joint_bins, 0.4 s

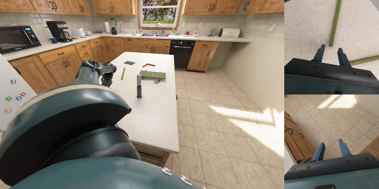R joints 70 66 -58 126 62 -78 -133, 491 -248 262, 64 11 -76, 17 -98 0, 45. L joints 78 79 -116 35 93 -87 -52, 176 772 74, -55 8 -83, 14 99 0, 42. Torso joints 362. Base. Head 54 39. Camera 80 69 541, 46 63 -63, 81 -59 0

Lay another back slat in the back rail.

128 128 128 128 128 128 128 105 100 129 127 128 147 148 127 82 128 128 128 128 128 128
